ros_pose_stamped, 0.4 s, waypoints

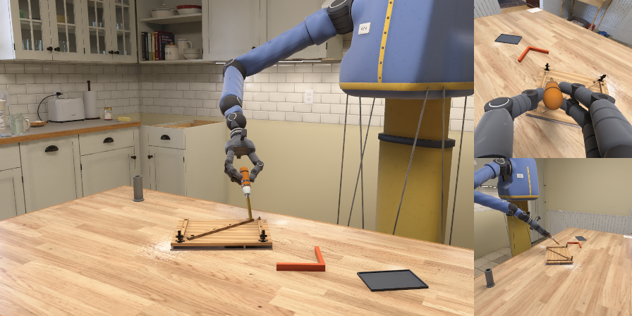R 710 -63 180, 32 70 -64, 92 -39 4, 18, tips 0 -25 175, 15 19 177, -15 13 176. Base. Camera 1498 1140 523, -52 -83 -19, -85 53 0
pose: {position: {x: 0.7097, y: -0.0627, z: 0.1805}, orientation: {x: -0.751, y: -0.507, z: -0.362, w: 0.220}}
gripper: {position: 0.0179}
thumb: {thumb_x: 0.0000, thumb_y: -0.0247, thumb_z: 0.1749}
index: {index_x: 0.0152, index_y: 0.0185, index_z: 0.1766}
middle: {middle_x: -0.0152, middle_y: 0.0130, middle_z: 0.1760}
base: {forward: 0.0000, left: 0.0000, turn_left: 0.000}

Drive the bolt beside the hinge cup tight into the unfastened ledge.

pose: {position: {x: 0.6860, y: -0.0561, z: 0.1657}, orientation: {x: -0.746, y: -0.485, z: -0.387, w: 0.243}}
gripper: {position: 0.0031}
thumb: {thumb_x: 0.0000, thumb_y: -0.0057, thumb_z: 0.1670}
index: {index_x: 0.0152, index_y: -0.0056, index_z: 0.1655}
middle: {middle_x: -0.0152, middle_y: 0.0078, middle_z: 0.1739}
base: {forward: 0.0000, left: -0.0001, turn_left: 0.000}
